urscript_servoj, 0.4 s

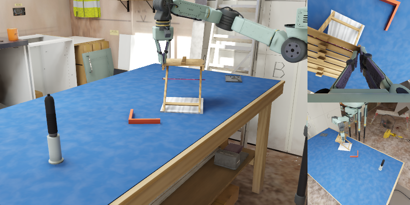R joints 9 107 -82 74 -77 103 -72, 738 288 227, 2 -2 -100, 64 77 0, 5. Torso joints 621. Base. Camera -122 1554 529, 56 -77 -32, -81 -58 -1
servoj([0.1563, 1.8642, -1.4267, 1.2966, -1.3524, 1.7890, -1.2611])
rq_move(245)
set_torso([0.621])
set_base([0.000, 0.000, 0.0000])

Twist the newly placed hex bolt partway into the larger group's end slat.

servoj([0.1616, 1.8627, -1.4263, 1.3105, -1.3525, 1.7852, -1.2517])
rq_move(255)
set_base([0.000, 0.000, -0.0002])
